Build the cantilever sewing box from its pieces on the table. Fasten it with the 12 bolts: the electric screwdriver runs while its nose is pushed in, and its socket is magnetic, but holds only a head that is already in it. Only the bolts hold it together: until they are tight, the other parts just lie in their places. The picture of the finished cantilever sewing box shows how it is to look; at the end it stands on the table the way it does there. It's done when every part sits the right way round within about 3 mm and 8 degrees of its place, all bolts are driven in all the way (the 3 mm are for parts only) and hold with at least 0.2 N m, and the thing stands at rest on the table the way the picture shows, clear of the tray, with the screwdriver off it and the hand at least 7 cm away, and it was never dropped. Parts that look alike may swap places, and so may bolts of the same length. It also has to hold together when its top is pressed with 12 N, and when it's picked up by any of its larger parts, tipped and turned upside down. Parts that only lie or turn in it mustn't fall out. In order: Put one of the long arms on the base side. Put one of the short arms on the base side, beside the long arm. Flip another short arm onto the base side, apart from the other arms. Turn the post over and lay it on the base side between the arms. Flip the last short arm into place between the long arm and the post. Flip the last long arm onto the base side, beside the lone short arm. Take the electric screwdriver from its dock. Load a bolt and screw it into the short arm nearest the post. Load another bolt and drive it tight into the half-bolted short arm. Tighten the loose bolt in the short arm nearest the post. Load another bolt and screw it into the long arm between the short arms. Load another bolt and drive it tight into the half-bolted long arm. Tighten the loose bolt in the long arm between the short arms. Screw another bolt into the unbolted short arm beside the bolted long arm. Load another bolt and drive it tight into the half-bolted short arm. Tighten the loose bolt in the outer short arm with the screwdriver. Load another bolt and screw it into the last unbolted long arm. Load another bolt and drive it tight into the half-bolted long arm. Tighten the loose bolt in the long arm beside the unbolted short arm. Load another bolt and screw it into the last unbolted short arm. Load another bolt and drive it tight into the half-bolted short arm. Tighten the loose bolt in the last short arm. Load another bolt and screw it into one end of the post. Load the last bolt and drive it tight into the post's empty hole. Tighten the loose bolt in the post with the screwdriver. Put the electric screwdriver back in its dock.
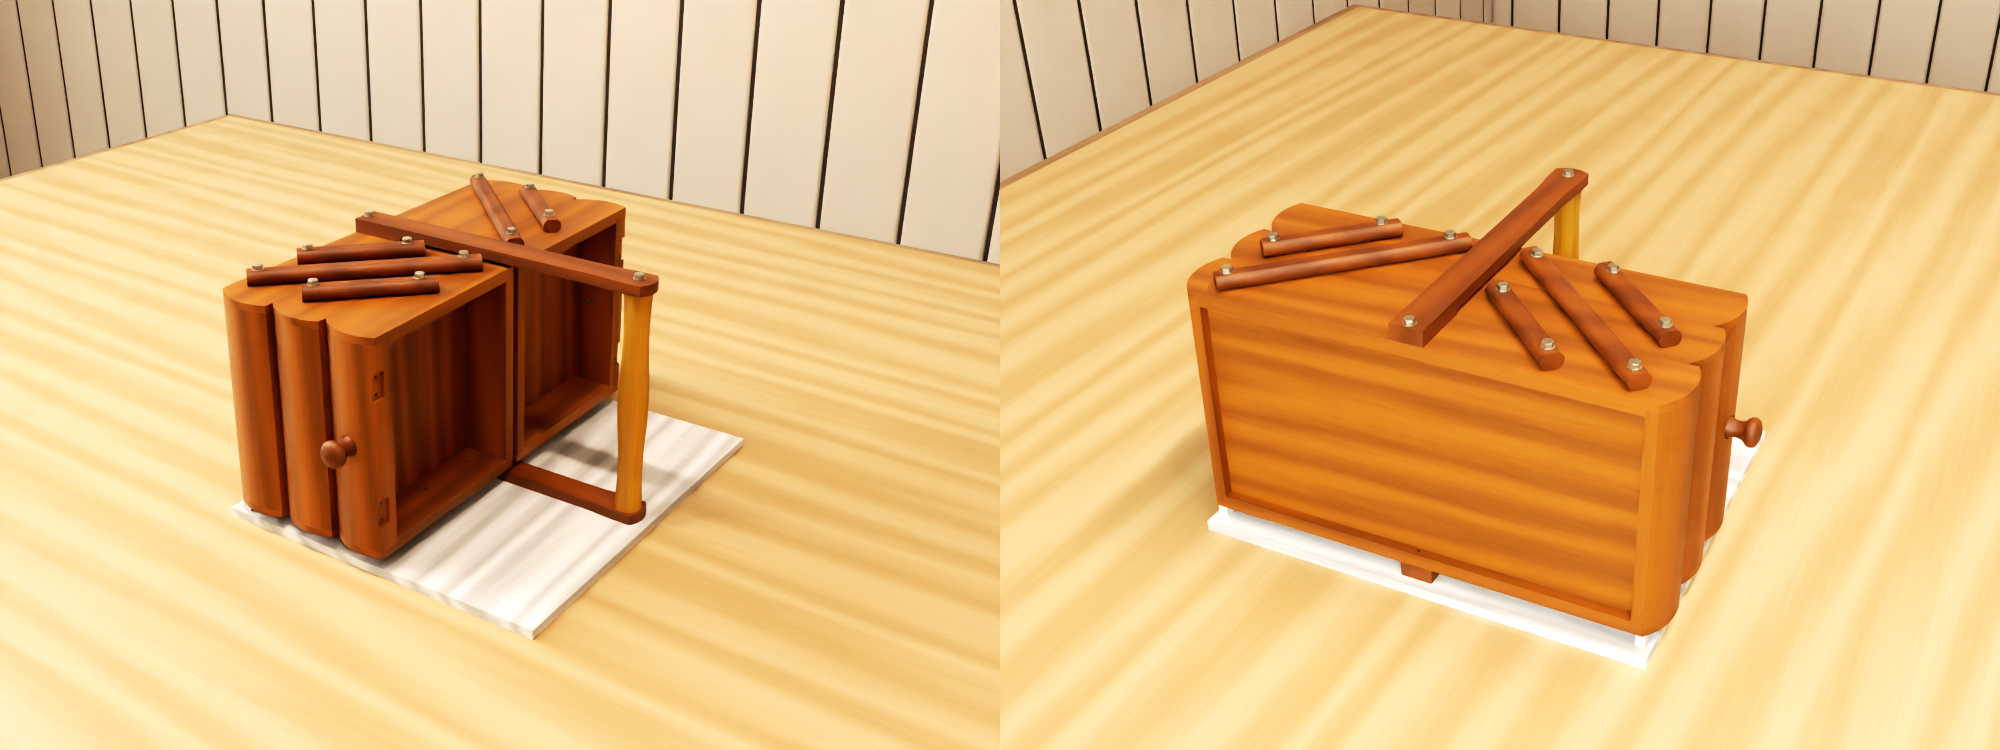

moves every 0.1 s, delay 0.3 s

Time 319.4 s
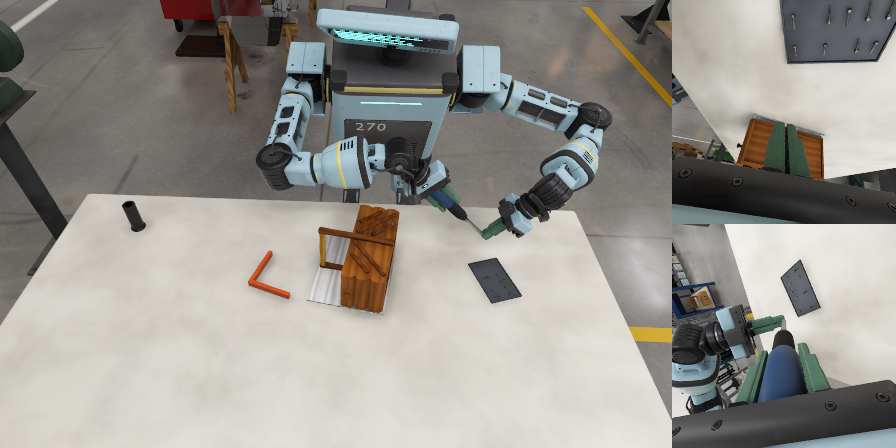C546 R572702467571571496429571503034e459679480 L600730465440580504494500400001e677678527

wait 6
L499500500500500501514
L499500500500500501510
L500500500
L500500501500500500500
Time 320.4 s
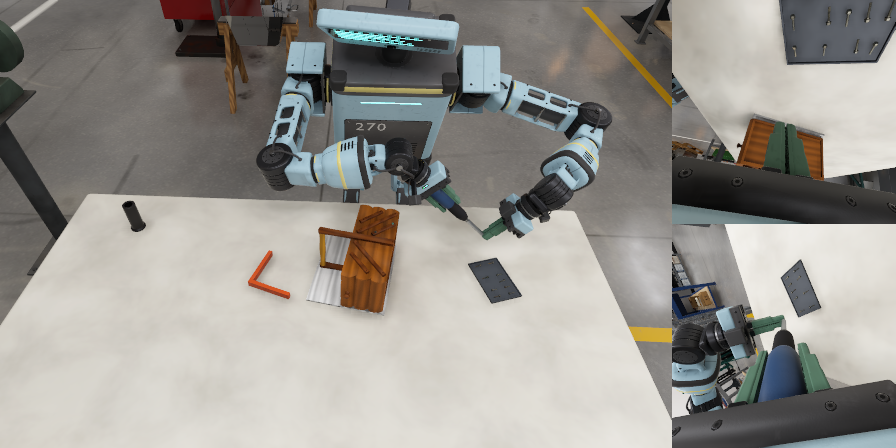C546 R572702467571571496429571503034e459680480 L600731465440580503494500400001e677678527

hold
hold
hold
hold
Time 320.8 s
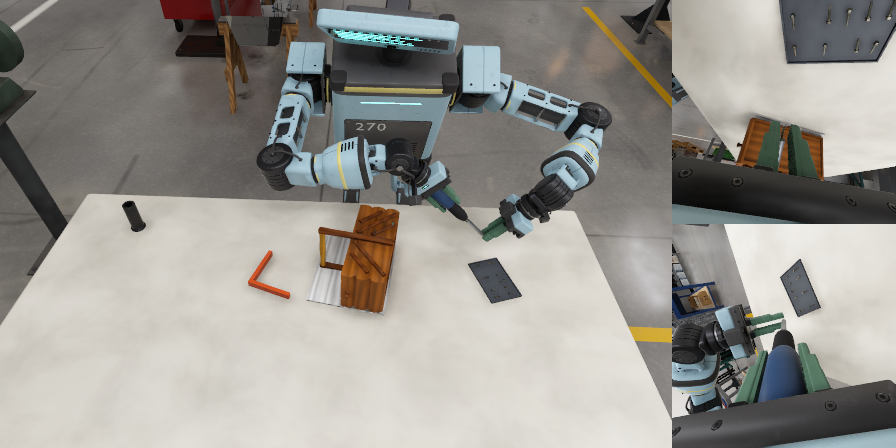C546 R572702467570571496429571504034e459680480 L600731465440580503494500400011e677678527

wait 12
L502499500
L505497500
R495495501 L511498499500499499500
R489488502500500501500e491490500 L516502497501498497500
R483483505500500505500 L520512495503495489500
